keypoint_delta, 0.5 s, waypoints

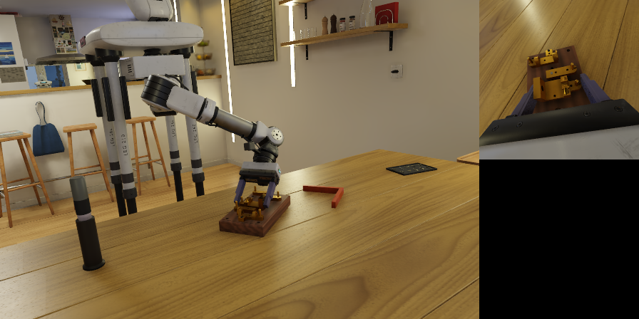R 8 350 915, -33 65 -69, -90 -1 43, 80. Base. Camera 399, -2 24 97, 100 7 0

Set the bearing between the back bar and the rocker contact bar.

R500504500492499504510499496
